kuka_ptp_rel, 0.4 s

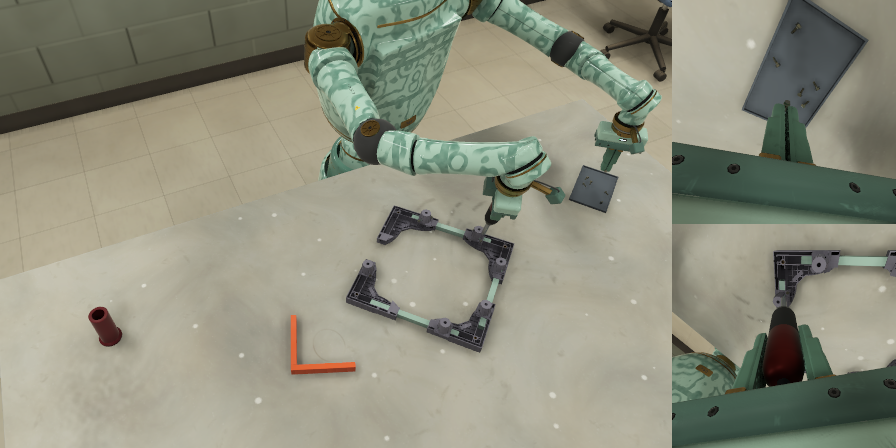R joints 97 25 -66 58 149 -140 -130, 600 -184 205, -24 25 -94, 59 -73 -35, 32. L joints 74 32 -53 70 104 -125 -163, 616 278 65, 0 -1 -100, -81 -58 1, 2. Torso joints 236. Base. Camera 1024 -966 1086, -51 42 -75, 63 78 0

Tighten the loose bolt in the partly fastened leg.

R: PTP_REL {A1 -0.44, A2 2.63, A3 -0.31, A4 24.41, A5 -4.75, A6 -0.99, A7 -0.67}
R: GRIP(0.0)
L: PTP_REL {A1 0.03, A2 -0.10, A3 0.02, A4 -0.23, A5 -0.08, A6 0.05, A7 -0.15}
L: GRIP(0.0)
